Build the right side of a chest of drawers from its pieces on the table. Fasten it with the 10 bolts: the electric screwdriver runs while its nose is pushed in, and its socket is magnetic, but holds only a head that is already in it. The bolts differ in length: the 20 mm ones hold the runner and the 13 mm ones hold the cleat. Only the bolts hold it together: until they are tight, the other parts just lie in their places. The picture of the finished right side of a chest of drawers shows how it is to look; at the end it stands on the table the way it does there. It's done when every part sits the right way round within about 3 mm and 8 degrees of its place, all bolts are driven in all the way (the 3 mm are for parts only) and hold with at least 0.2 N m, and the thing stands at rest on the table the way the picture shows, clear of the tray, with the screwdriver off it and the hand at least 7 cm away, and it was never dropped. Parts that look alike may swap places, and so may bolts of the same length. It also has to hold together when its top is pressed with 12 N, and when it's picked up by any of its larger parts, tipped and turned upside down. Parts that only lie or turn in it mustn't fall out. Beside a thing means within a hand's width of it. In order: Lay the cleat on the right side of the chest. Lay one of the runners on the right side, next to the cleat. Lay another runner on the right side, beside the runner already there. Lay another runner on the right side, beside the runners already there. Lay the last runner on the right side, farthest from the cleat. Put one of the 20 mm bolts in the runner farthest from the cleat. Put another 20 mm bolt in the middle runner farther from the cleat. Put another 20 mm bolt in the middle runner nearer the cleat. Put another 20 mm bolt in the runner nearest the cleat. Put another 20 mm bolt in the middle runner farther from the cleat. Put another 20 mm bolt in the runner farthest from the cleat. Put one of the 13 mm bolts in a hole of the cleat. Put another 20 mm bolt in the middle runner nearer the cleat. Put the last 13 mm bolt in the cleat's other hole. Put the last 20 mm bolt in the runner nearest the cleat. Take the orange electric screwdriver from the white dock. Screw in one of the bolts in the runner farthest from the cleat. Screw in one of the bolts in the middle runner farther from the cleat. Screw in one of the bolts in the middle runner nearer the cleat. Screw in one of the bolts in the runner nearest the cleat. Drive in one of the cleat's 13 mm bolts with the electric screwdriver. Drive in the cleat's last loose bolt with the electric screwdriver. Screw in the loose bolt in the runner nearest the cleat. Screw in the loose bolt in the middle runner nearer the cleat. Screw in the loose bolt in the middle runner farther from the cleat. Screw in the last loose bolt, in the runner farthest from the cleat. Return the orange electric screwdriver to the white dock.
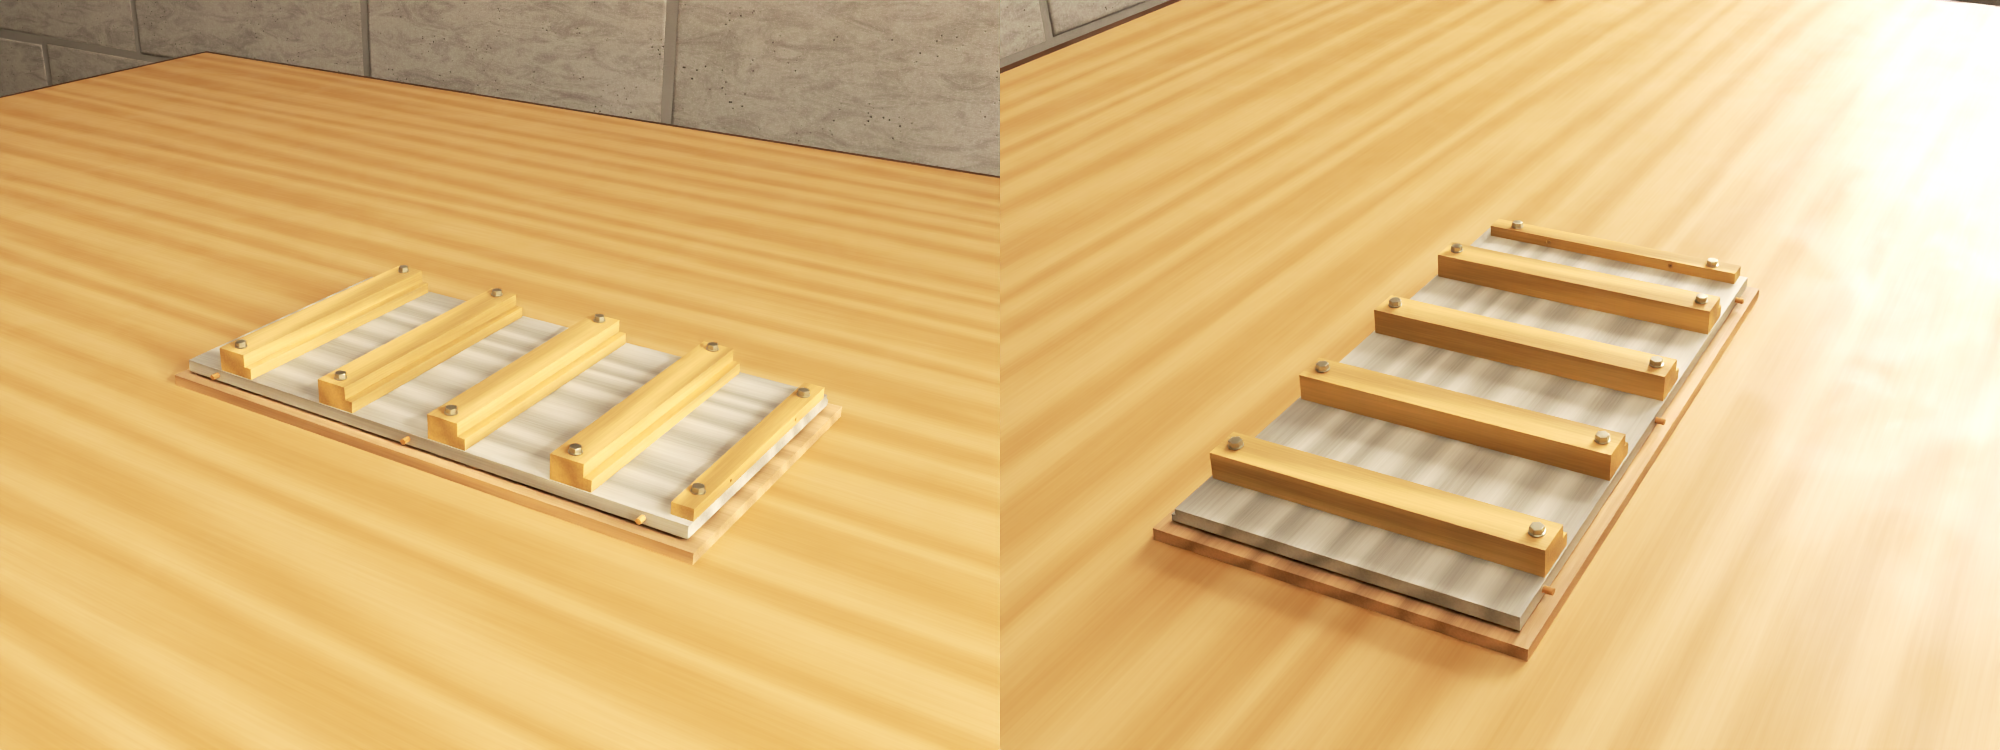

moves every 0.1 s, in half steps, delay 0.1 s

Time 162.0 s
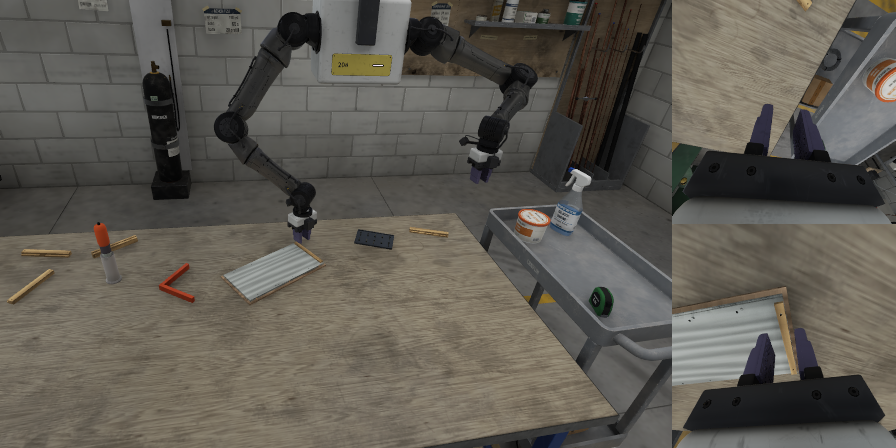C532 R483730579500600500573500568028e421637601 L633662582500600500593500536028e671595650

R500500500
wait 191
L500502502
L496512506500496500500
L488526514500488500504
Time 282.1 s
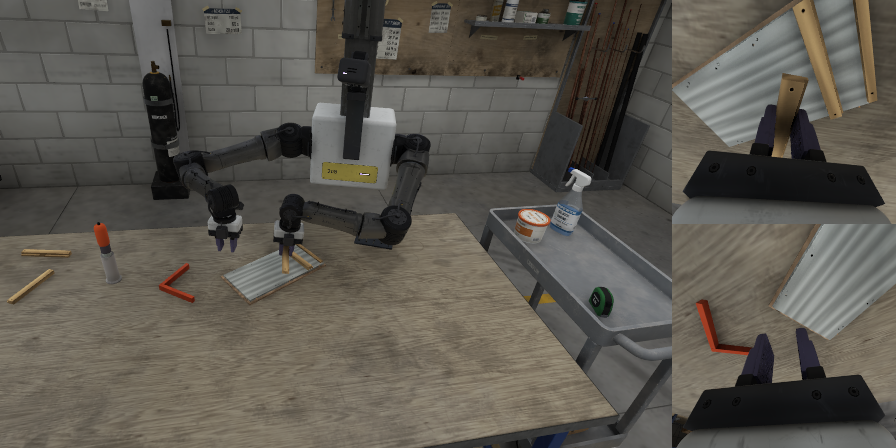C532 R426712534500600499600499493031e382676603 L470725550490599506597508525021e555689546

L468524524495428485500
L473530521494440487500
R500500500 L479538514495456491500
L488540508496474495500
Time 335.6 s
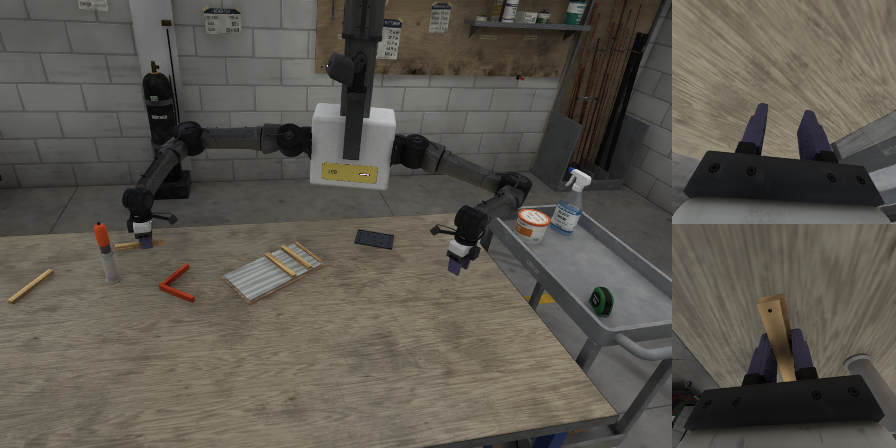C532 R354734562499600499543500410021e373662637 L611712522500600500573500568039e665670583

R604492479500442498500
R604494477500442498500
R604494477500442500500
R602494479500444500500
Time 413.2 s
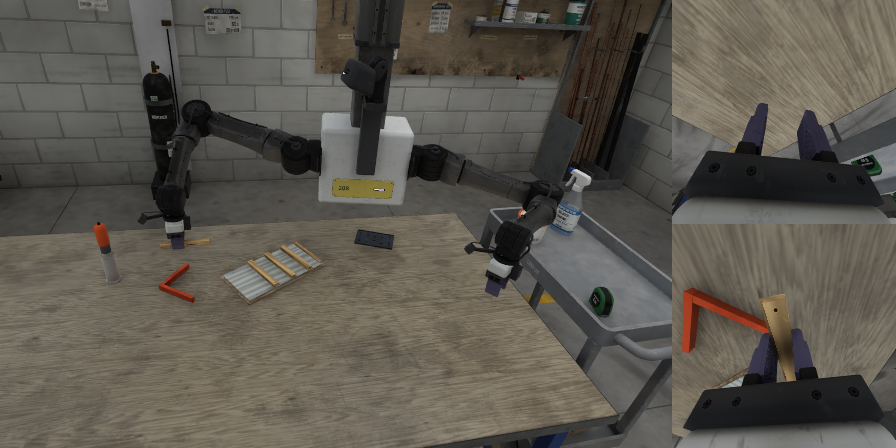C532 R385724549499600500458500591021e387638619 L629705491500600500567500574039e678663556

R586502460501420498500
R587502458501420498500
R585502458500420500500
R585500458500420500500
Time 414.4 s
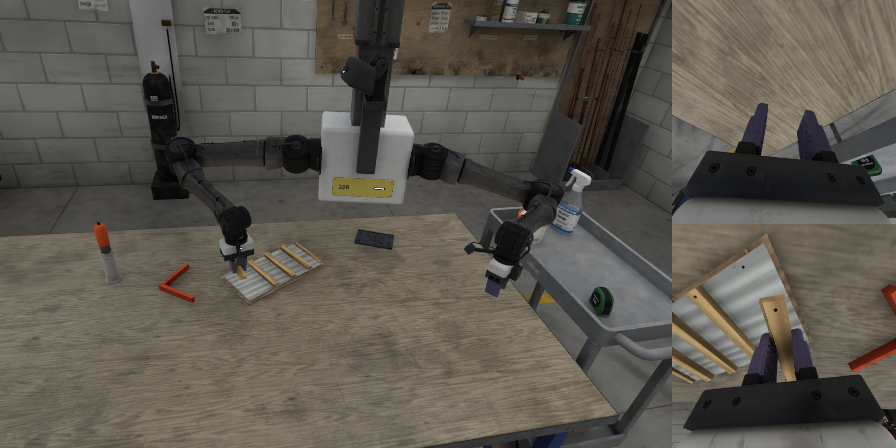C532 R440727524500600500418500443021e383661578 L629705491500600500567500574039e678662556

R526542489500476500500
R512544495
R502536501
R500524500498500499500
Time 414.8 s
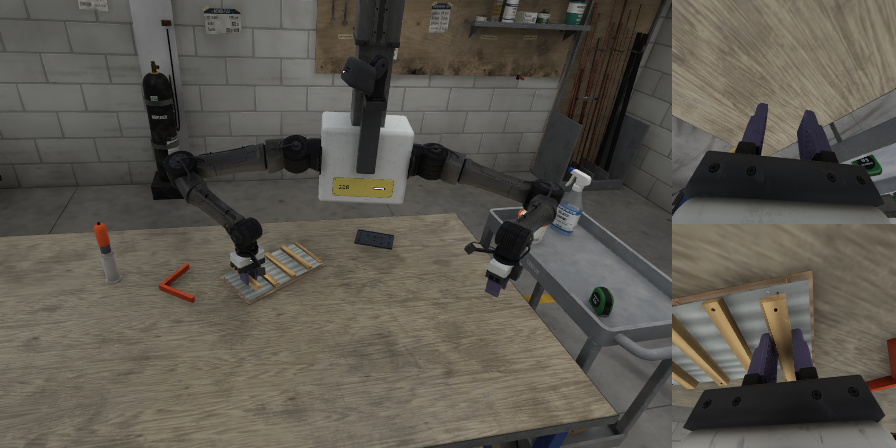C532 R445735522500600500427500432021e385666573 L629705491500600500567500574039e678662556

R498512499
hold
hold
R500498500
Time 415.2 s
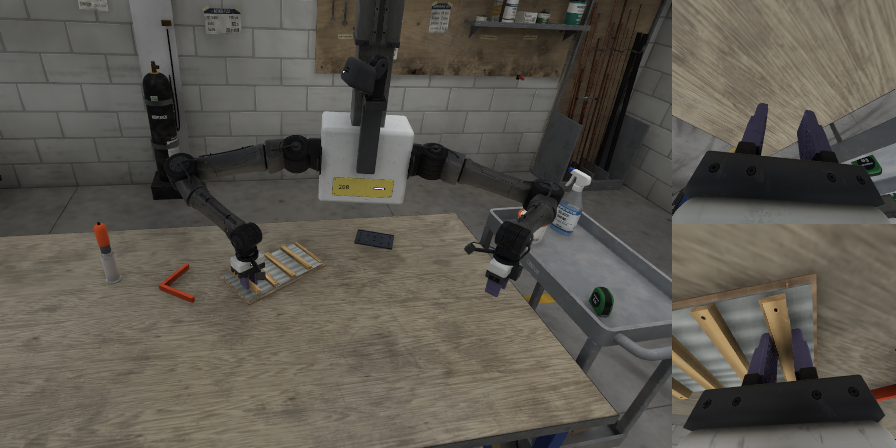C532 R444738522500600499427500432021e385666573 L629705491500600500567500574039e678662556

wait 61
R500502500
R500506500
R500510500502500501500
R500512500
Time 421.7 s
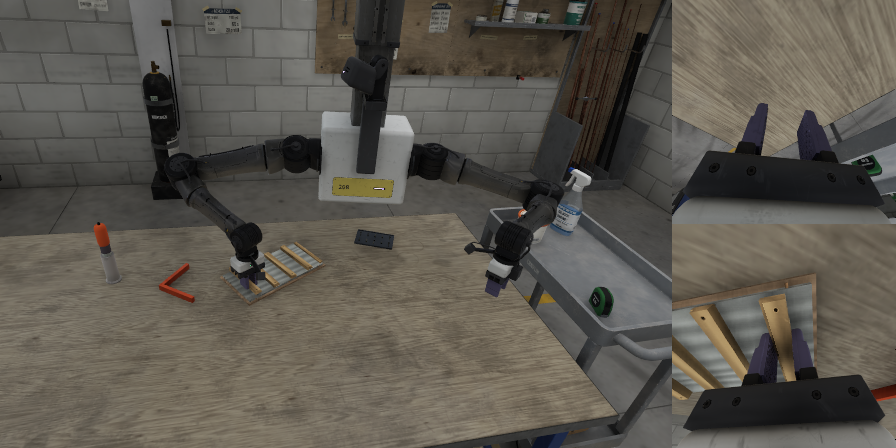C532 R445738522500600499427500432021e385667572 L629705491500600500567500574039e678662556

R500512500
R502510501
R500508500
hold
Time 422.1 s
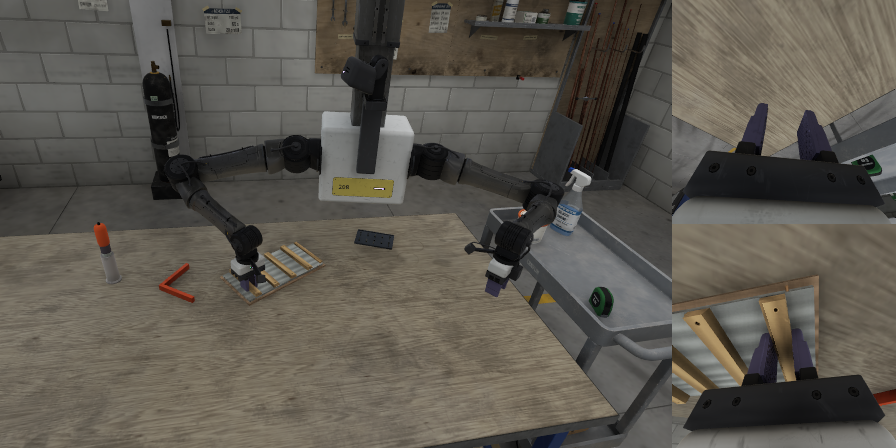C532 R445740522500600500427500432021e386668572 L629705491500600500567500574039e678662556

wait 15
R500506500500500500514
R500504500
R500504500500500500518
R500502500
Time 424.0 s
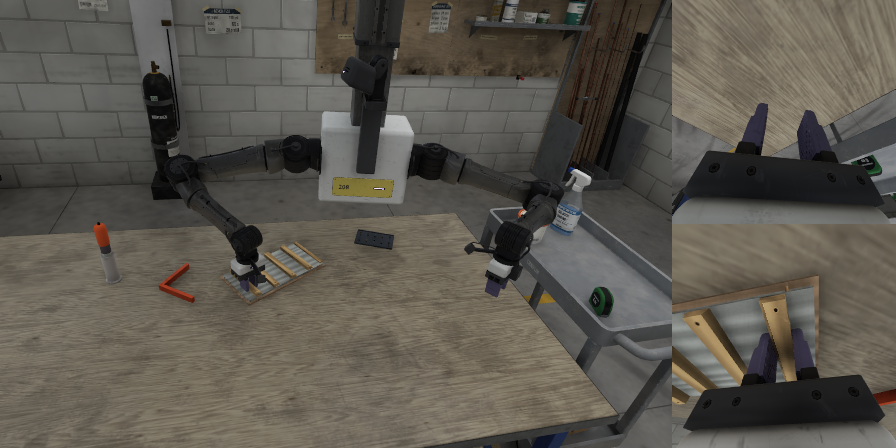C532 R444740521500600500427500432031e385668572 L629705491500600500567500574039e678662556

hold
hold
R502498501
R502490501
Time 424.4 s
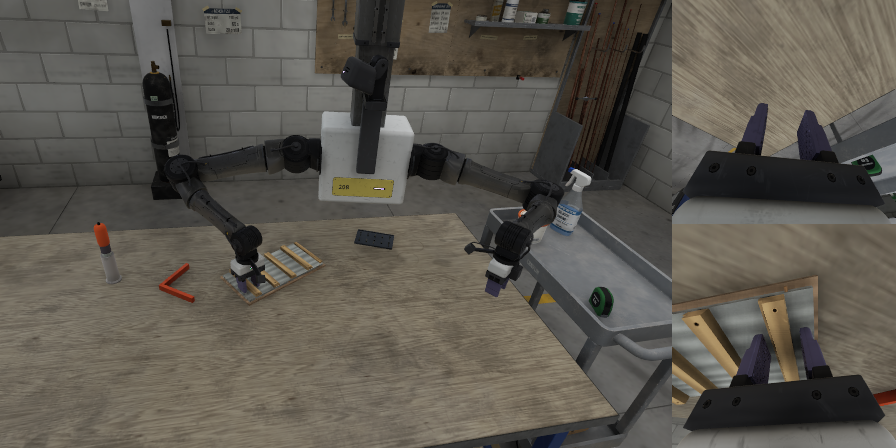C532 R445740521500600500427500432039e385668572 L629705491500600500567500574039e678662556

R503478497
R507464491
R510458488
R510466488
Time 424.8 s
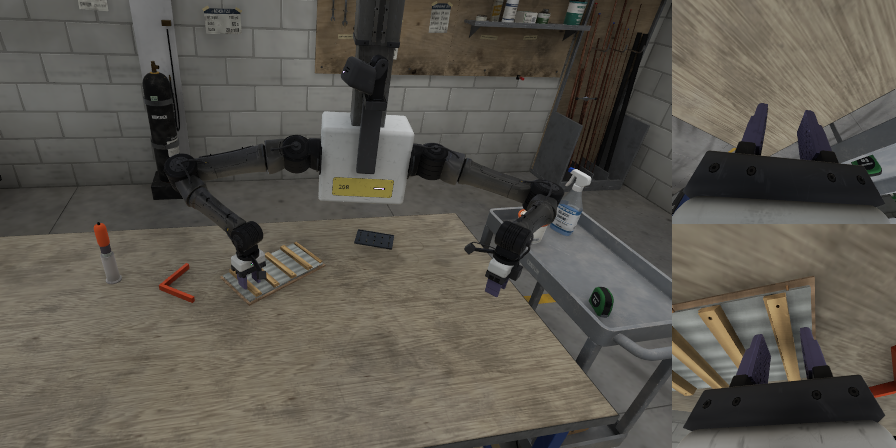C532 R446733520500600500427500432039e385666571 L629705491500600500567500574039e678662556

R509478492
hold
hold
hold
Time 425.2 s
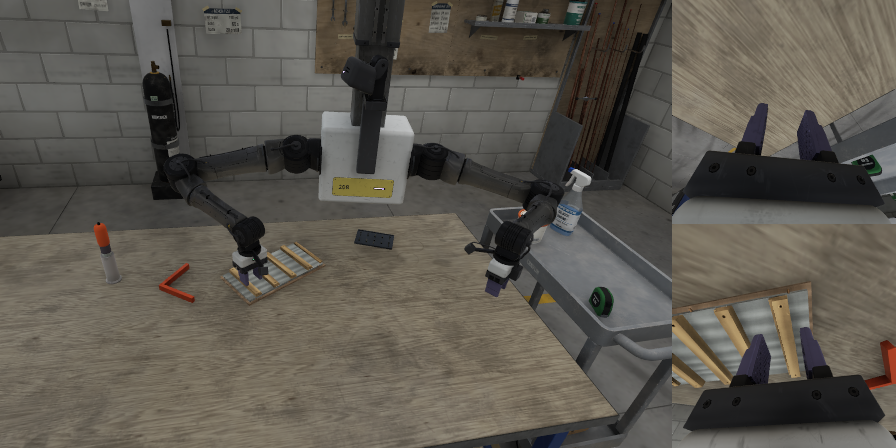C532 R447731519500600500427500432039e386666570 L629705491500600500567500574039e678662556

hold
R501500498
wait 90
B497499501
B489498504
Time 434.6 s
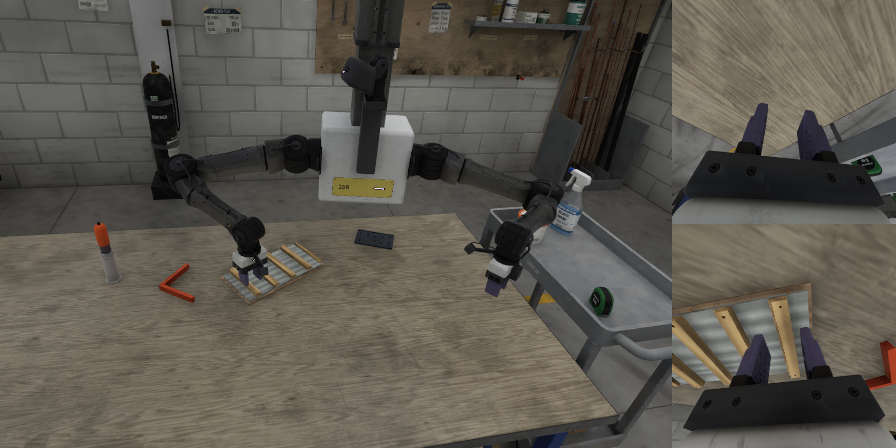C532 R447731519500600500427500432039e386666570 L629705491500600500567500574039e677662557

B479496509
B468494513
B459493516
B451492519
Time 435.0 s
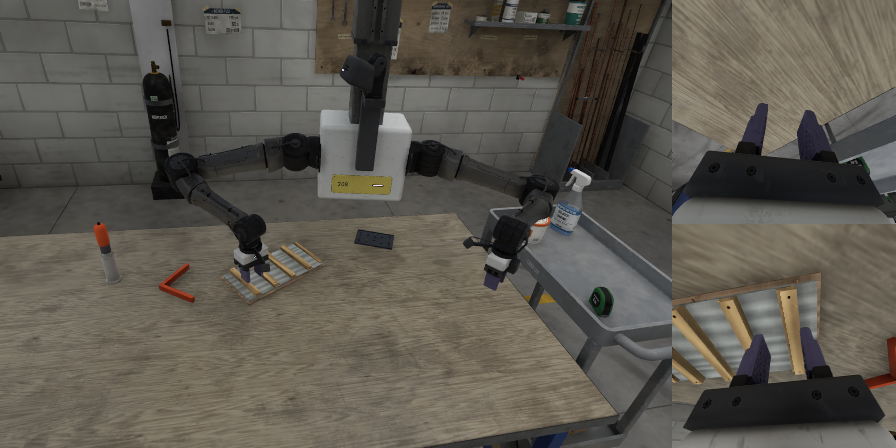C532 R447731526500600500429500430039e384666578 L630704503500600500565500576039e677662574

B444492523
B438493525
B434493526
B432493527
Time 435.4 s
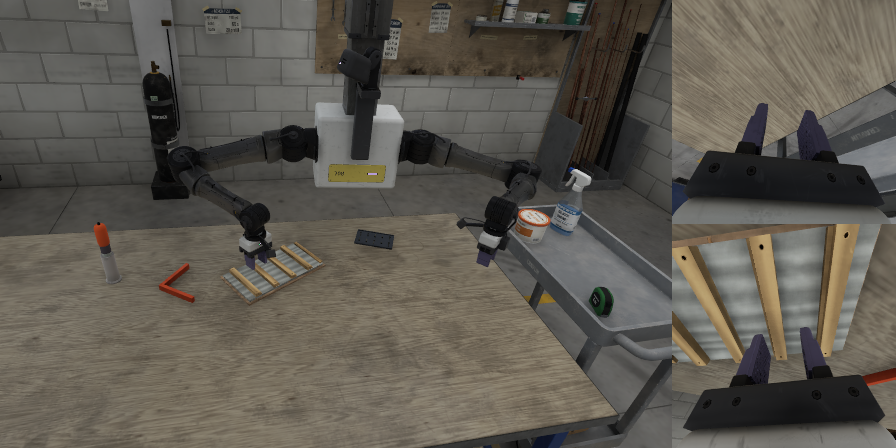C532 R449731545500600500434500425039e383666592 L633705534500600500559500580039e674662610

B431495528
B432497527
B434498526
B438499524
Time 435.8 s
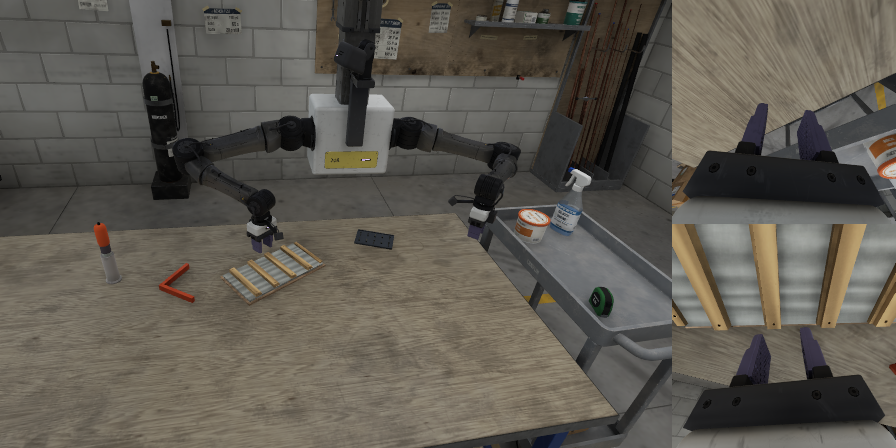C532 R451731568500600500440500420039e381666610 L635705572500600500553500585039e671662650

B443501523
B451502520
R502500496 B459501517
B468501512
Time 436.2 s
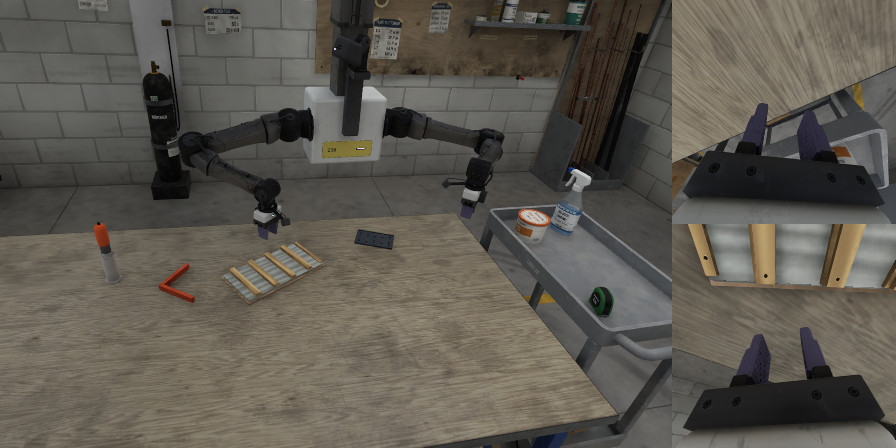C532 R453731587500600500445500416039e381666623 L637705603500600500547500588039e668662681

B478502509
B489501505
hold
hold
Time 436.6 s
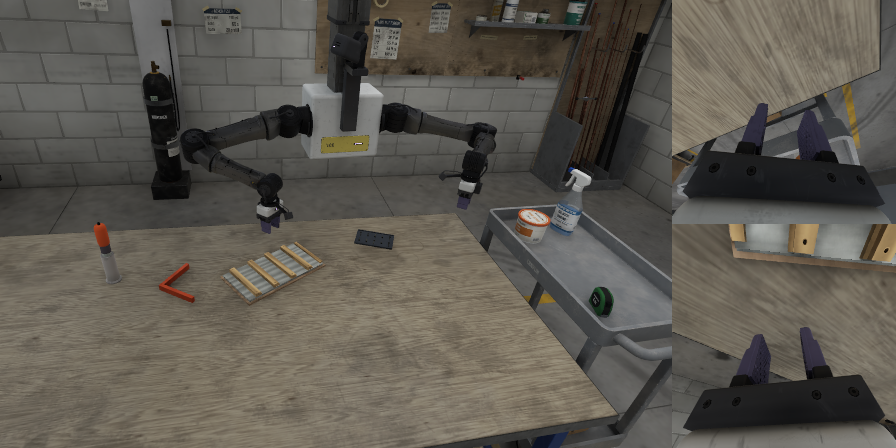C532 R454731594500600500447500415039e381666626 L637705614500600500545500589039e666662689

hold
hold
hold
hold
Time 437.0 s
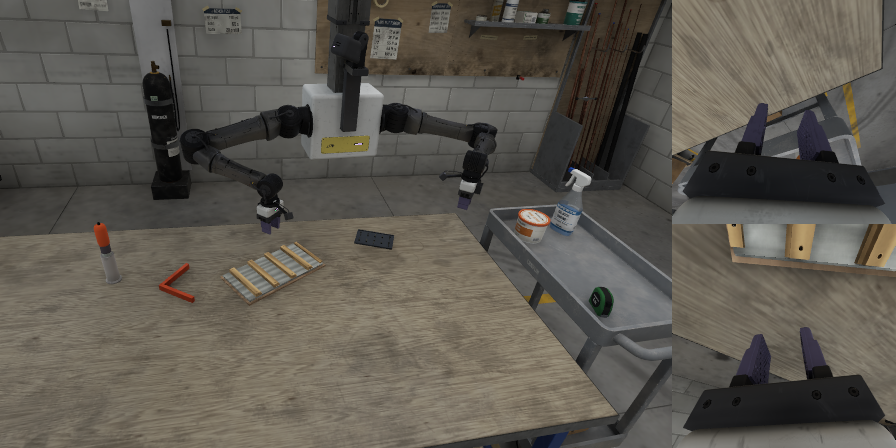C532 R454731593500600500447500415039e381666626 L637705613500600500545500589039e667662689

hold
hold
hold
hold
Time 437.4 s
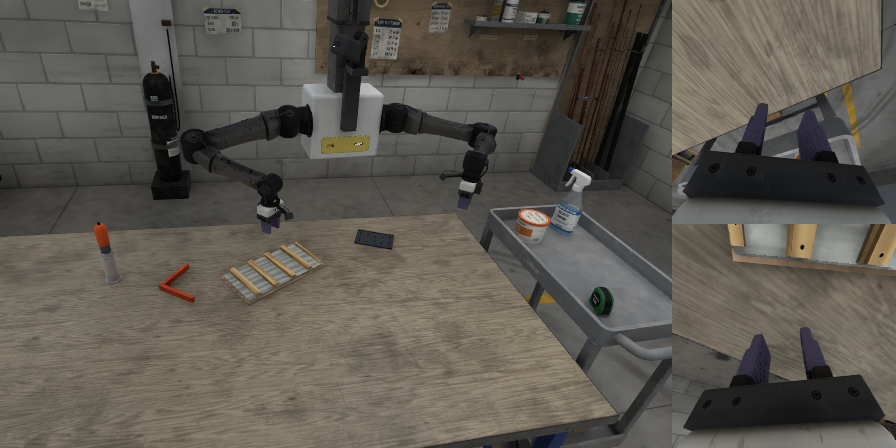C532 R454731593500600500447500415039e381666626 L637705613500600500545500589039e667662689

hold
hold
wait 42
R504500500500502500500
R515500502502504501500
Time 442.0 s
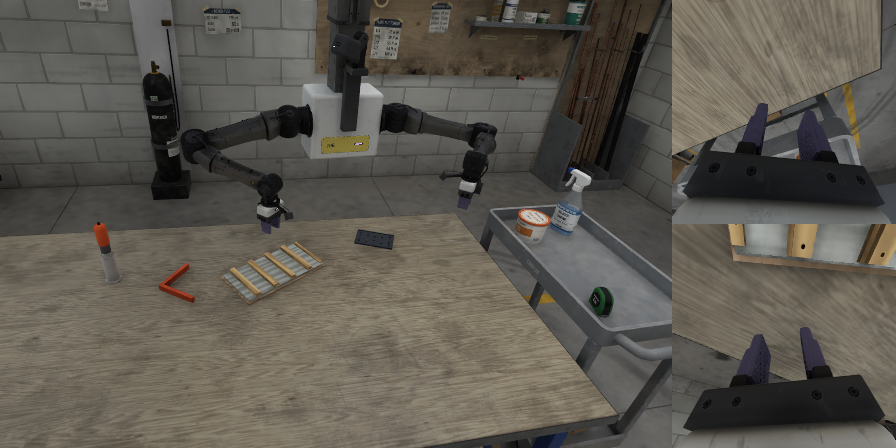C532 R454731593500600500447500415039e381666626 L637705613500600500545500589039e667662689

R531500503505510503500
R553500504511518504500
R573500507515526507475
R588500509516530508500
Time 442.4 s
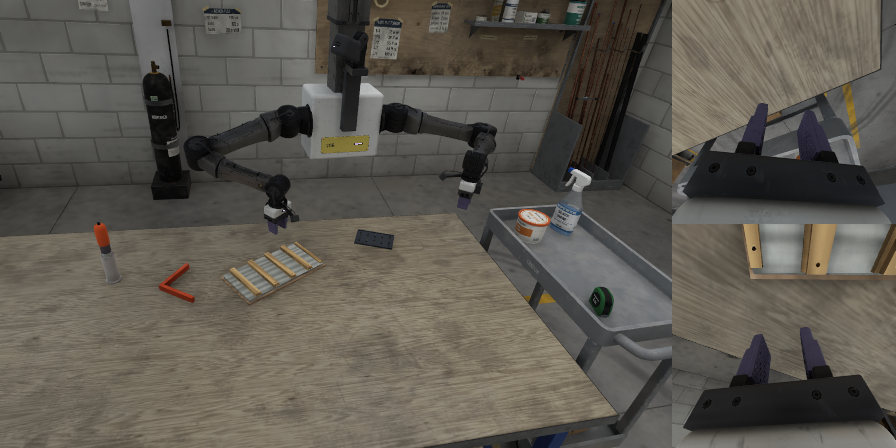C532 R464731594497600507437504423039e389673617 L637705613500600500545500589039e667662689

R597500510518534509500
R603500511518536509500
R603500511518536509500
R603500511518534509500
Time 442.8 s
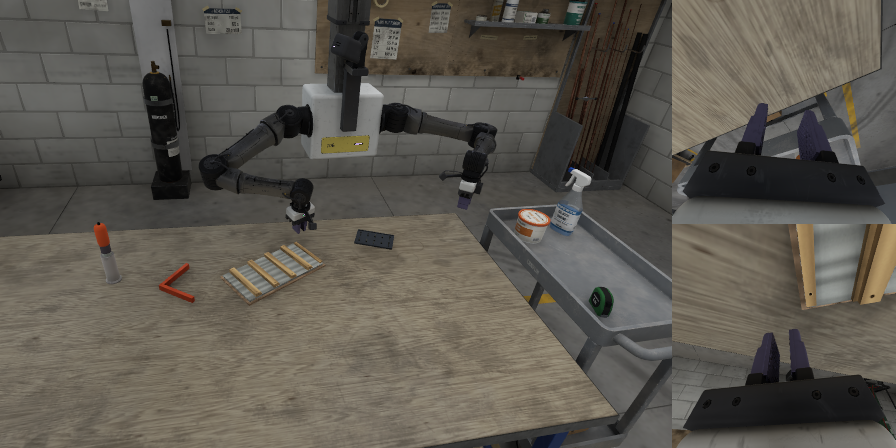C532 R486731596495597522419508443014e407683602 L637705613500600500545500589039e667662689

R601500510518534509500e596530450
R603500511518536509500
R603500511518536509500
R604498509519536507500
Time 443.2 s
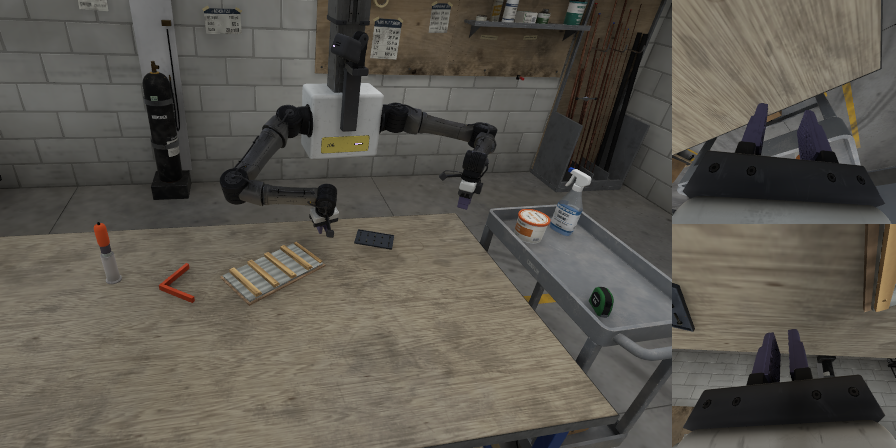C532 R508731598496593536406509467014e428690593 L637705613500600500545500589039e667662689

R604500509519534507500
R604500509518534509500
R603500511518536509500
R599500511516534508500
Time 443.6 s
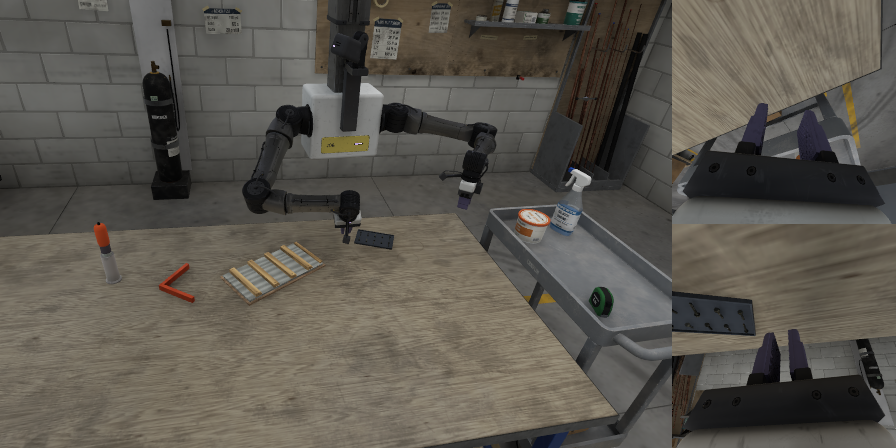C532 R530731600501587549400505493014e448695589 L637705613500600500545500589039e667662689

R588504509515530507500
R570508507513524506500
R549512504510518503500
R527514502e521504501
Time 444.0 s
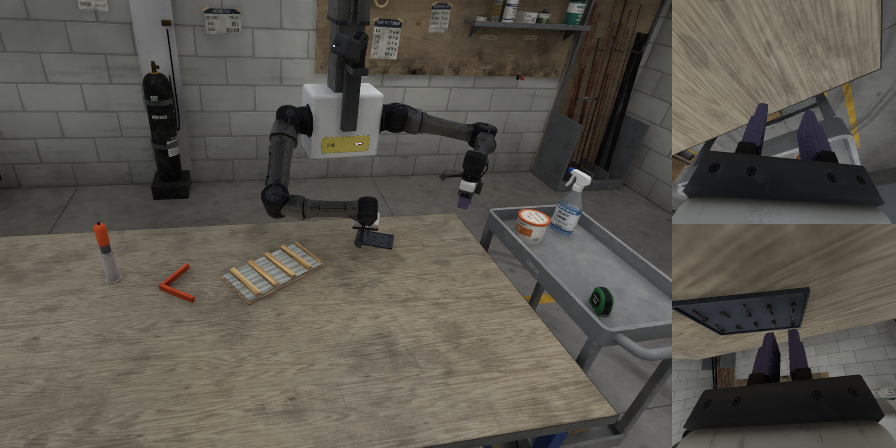C532 R545732601507582557401500512014e461699590 L637705613500600500545500589039e667662689

R510510499500504500500
R501504498500502500500
hold
hold
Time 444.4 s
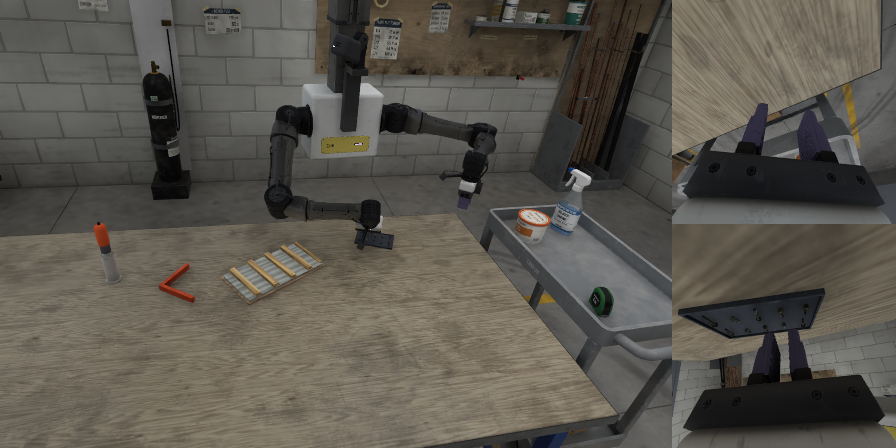C532 R547734601508581557401500514014e462699590 L637705613500600500545500589039e667662689

hold
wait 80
R500504500
R499510502500498500500
R497518501500496500500
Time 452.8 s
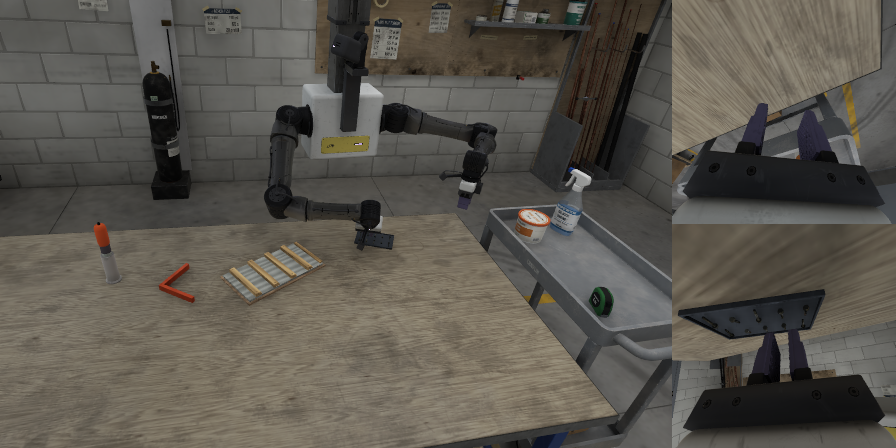C532 R546735601508582557401500513014e462699590 L637705613500600500545500589039e667662689

R497522501500496500500
R497522501500496500500
R499520502
R500516500
